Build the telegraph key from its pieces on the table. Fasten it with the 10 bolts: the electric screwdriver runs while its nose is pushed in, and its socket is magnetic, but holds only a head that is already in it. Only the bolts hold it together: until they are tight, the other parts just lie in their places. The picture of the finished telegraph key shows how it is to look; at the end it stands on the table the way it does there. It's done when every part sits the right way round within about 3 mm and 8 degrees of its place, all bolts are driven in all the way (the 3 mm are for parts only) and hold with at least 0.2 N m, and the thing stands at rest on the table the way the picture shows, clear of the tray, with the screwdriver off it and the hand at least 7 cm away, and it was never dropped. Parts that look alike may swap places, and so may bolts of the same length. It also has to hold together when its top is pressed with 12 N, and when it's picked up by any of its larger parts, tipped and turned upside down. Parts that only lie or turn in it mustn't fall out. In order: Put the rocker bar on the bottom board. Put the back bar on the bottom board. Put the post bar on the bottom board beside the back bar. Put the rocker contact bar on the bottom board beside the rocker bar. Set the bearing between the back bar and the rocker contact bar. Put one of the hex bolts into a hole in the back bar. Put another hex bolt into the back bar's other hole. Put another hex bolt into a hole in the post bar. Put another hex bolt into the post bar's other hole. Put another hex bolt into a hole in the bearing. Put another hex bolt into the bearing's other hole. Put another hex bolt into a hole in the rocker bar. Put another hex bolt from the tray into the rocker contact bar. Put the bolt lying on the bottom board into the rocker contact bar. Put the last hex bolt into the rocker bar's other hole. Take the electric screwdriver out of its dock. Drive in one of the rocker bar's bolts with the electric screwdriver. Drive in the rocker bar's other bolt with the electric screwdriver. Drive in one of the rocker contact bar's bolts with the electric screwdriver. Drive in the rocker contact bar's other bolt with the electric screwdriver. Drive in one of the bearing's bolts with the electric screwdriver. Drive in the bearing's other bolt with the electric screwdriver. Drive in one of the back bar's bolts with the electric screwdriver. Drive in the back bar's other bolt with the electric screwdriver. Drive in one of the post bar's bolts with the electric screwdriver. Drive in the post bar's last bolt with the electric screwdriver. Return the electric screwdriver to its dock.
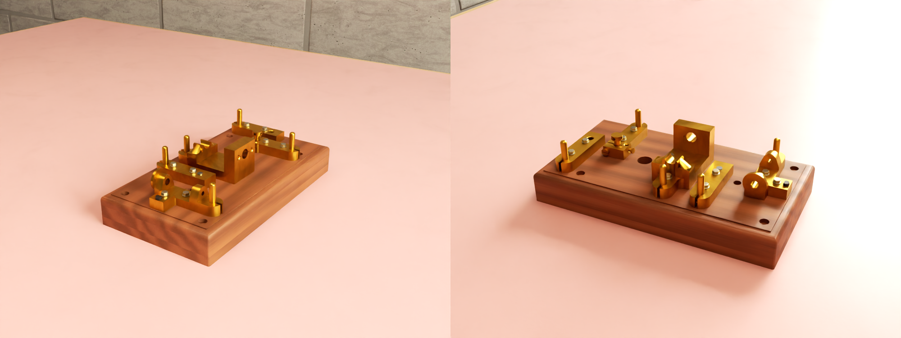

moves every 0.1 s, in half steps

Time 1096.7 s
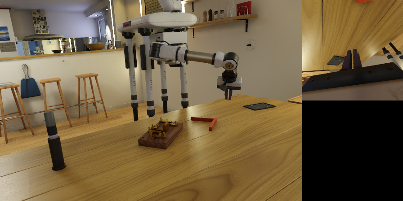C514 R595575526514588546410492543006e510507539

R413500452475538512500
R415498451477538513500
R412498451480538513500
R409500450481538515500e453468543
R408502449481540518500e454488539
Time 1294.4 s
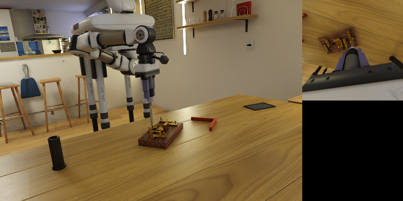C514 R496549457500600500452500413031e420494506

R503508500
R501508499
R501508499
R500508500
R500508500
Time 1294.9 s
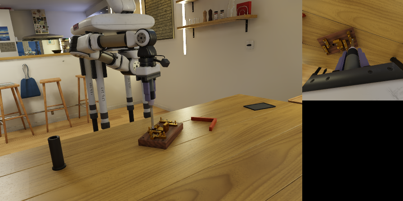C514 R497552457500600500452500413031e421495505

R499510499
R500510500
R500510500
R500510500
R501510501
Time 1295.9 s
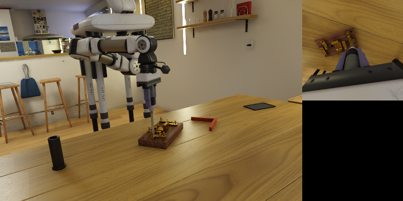C514 R497557457500600500452500413031e420497505

R499504501
R499506501
R500508500
R499508499
R499508496501498501500
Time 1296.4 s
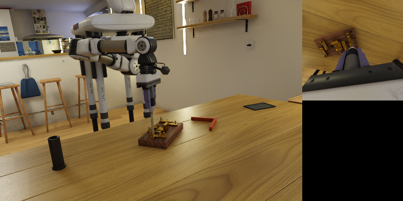C514 R497558457500600500452500412031e420498505

R497510497
hold
R497510500
R499510499
hold
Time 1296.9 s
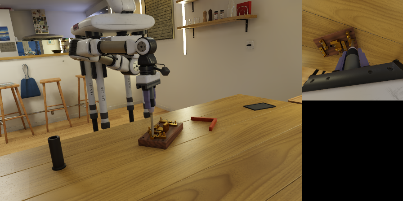C514 R496559457500600501452501412031e420498504

hold
R499508499
R497510500
hold
R499510499
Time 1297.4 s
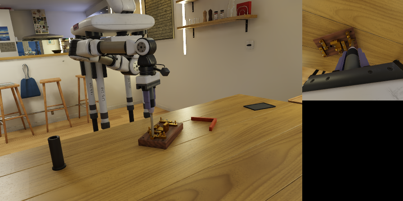C514 R496559457500600501452501412031e420499504

hold
R499510499
hold
hold
R499510499
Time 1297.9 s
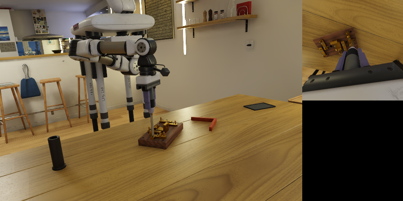C514 R496559457500600501452501412031e420499504

hold
R500510500
hold
hold
R497510500
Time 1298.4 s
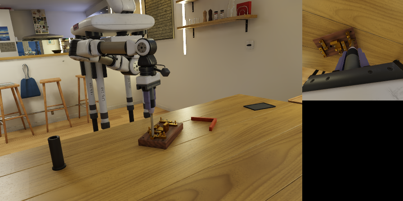C514 R496560457500600501452500412031e420499504

hold
hold
hold
hold
R500510500
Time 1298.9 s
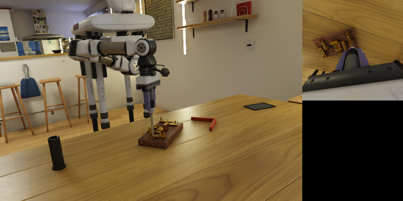C514 R496560457500600500452500412031e420499504

hold
hold
hold
hold
hold
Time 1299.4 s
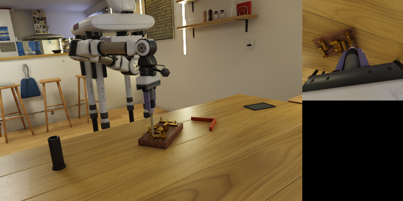C514 R496560457500600500452500412031e420499504

hold
hold
R500510497
hold
hold
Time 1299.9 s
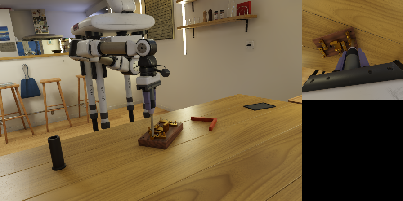C514 R496560457500600501452501412031e420499504

R500510500
hold
hold
hold
hold
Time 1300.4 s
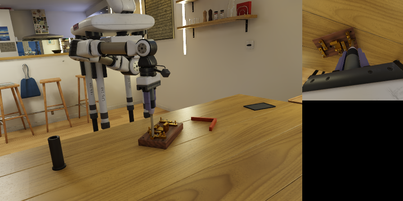C514 R496560457500600501452500412031e420499504

hold
hold
hold
hold
hold
